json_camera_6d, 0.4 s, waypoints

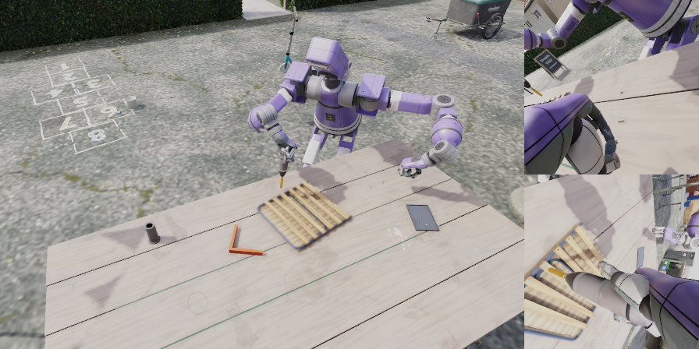R 92 -33 1343, -8 98 -19, 92 15 37, 0, tips 70 93 79, 21 38 85, 5 39 74, -12 43 47. L 657 14 1499, 2 76 65, 87 30 -38, 0, tips 18 -40 106, 19 -53 108, 7 -44 68, -10 -41 61. Base. Camera 1063, -1 -76 -64
{"right": {"position": [0.092, -0.033, 1.343], "rotation": [-0.392, 0.141, 0.909, 0.916, 0.150, 0.372], "gripper": 0.000, "thumb": [0.070, 0.093, 0.079], "index": [0.021, 0.038, 0.085], "middle": [0.005, 0.039, 0.074], "ring": [-0.012, 0.043, 0.047]}, "left": {"position": [0.657, 0.014, 1.499], "rotation": [0.484, -0.576, 0.659, 0.875, 0.304, -0.377], "gripper": 0.000, "thumb": [0.018, -0.040, 0.106], "index": [0.019, -0.053, 0.108], "middle": [0.007, -0.044, 0.068], "ring": [-0.010, -0.041, 0.061]}, "base": [0.000, 0.000, 0.000]}

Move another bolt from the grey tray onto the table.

{"right": {"position": [0.093, -0.034, 1.343], "rotation": [-0.392, 0.136, 0.910, 0.916, 0.148, 0.373], "gripper": 0.000, "thumb": [0.065, 0.095, 0.081], "index": [0.021, 0.037, 0.079], "middle": [0.005, 0.039, 0.067], "ring": [-0.013, 0.045, 0.046]}, "left": {"position": [0.658, 0.065, 1.548], "rotation": [0.573, -0.529, 0.626, 0.819, 0.365, -0.442], "gripper": 0.000, "thumb": [0.018, -0.042, 0.105], "index": [0.019, -0.051, 0.107], "middle": [0.007, -0.044, 0.067], "ring": [-0.010, -0.041, 0.061]}, "base": [0.000, 0.000, 0.000]}
